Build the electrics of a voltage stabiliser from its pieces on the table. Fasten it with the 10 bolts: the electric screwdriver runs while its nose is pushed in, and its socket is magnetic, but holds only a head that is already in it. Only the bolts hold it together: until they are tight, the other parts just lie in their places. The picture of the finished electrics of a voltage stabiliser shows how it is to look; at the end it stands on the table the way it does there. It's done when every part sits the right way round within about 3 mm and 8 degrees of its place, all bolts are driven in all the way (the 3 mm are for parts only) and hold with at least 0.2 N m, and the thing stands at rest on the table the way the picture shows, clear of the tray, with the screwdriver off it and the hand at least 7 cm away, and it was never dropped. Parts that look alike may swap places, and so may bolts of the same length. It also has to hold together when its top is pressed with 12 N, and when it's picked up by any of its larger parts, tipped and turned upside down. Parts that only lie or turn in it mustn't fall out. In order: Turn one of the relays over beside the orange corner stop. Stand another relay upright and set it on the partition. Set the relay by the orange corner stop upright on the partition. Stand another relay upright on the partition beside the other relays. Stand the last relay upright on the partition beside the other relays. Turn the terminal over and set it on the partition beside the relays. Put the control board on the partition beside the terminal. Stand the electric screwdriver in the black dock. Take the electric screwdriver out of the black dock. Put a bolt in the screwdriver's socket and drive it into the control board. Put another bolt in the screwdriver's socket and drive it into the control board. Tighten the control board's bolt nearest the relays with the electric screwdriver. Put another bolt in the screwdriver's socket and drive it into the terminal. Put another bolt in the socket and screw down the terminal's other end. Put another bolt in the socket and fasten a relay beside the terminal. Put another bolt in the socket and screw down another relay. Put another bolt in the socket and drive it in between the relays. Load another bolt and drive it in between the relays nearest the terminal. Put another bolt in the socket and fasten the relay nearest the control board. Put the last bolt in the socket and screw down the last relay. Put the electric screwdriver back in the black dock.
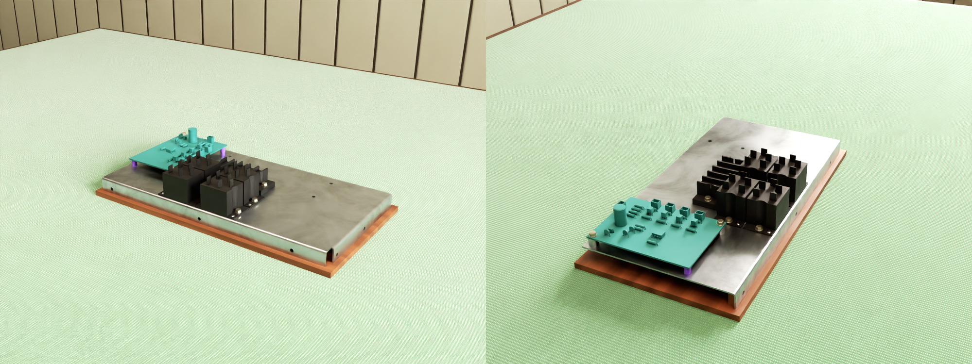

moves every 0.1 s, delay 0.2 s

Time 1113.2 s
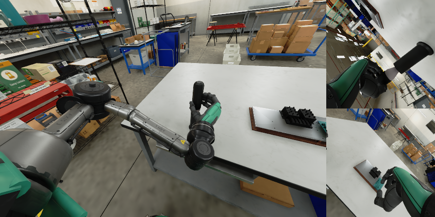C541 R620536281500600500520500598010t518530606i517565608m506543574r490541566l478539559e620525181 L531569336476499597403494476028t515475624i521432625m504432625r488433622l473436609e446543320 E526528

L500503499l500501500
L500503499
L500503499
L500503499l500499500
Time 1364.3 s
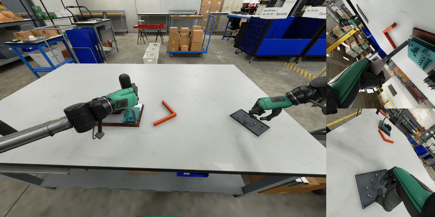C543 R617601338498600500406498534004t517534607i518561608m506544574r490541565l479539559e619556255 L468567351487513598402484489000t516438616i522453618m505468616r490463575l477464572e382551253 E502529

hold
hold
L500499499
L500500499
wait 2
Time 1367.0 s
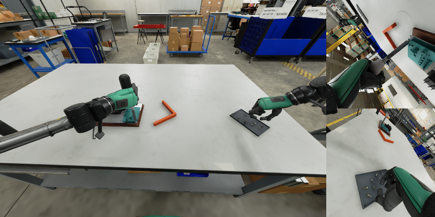C543 R618601338498600500406498534004t517534607i518561608m506544574r490541565l479539559e619556255 L468567351487513598402484489000t516438616i522453618m505468616r490463575l477464572e382551253 E502529

hold
hold
hold
hold
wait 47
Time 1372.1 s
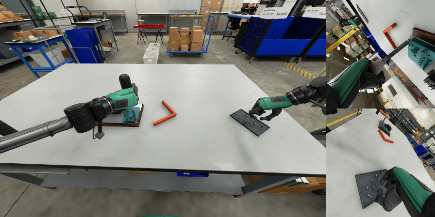C543 R617601338498600500406498534004t517534607i518561608m506544574r490541565l479539559e619556255 L468567351487513598402484489000t516438616i522453618m505468616r490463575l477464572e382551253 E502529

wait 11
L500500499
L500503499
L500505499
L500506500
L500505500
L500505499
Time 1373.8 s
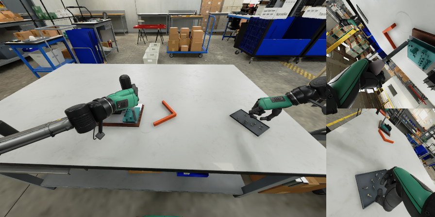C543 R618601338498600500406498534004t517534607i518561608m506544574r490541565l479539559e619556255 L468568351487513598402484489000t516438616i522453618m505468616r490463575l477464572e382551254 E502529

L499505499
hold
hold
hold
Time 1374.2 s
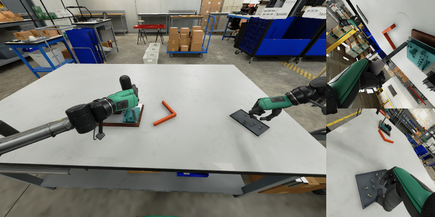C543 R617601338498600500406498534004t517534607i518561608m506544574r490541565l479539559e619556255 L468569351487513598402484489000t516438616i522453618m505468616r490463575l477464572e382551254 E502529

L500504500
hold
L500504499
hold
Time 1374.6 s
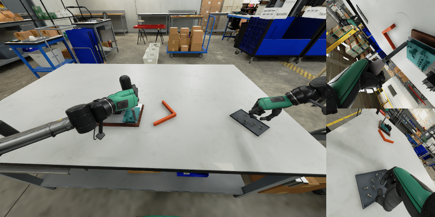C543 R617601338498600500406498534004t517534607i518561608m506544574r490541565l479539559e619556255 L468569352487514598402484489000t516438616i522453618m505468616r490463575l477464572e382551254 E502529

hold
hold
hold
L500504499
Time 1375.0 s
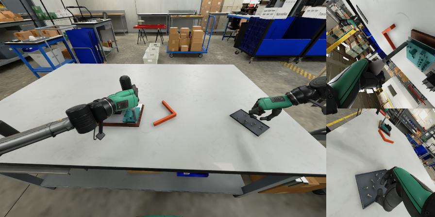C543 R617601338498600500406498534004t517534607i518561608m506544574r490541565l479539559e619556255 L468569351487514598402484489000t516438616i522453618m505468616r490463575l477464572e382551254 E502529

hold
hold
hold
L500504499
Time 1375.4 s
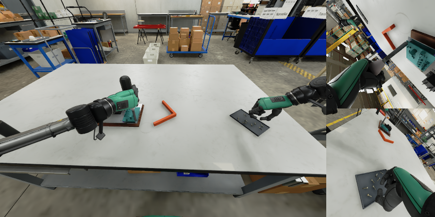C543 R617601338498600500406498534004t517534607i518561608m506544574r490541565l479539559e619556255 L468569351487513598402484489000t516438616i522453618m505468616r490463575l477464572e382551254 E502529

hold
hold
L500504500
hold
